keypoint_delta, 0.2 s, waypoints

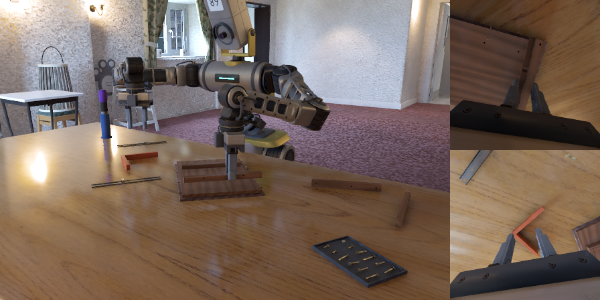R -314 271 1348, 0 100 0, 99 0 -13, 43. L 15 331 988, -2 100 0, 19 0 -98, 25. Base. Camera 1151, 0 26 97, 100 0 0

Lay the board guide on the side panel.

R500500500 L498479501499500504501500495 B500500500
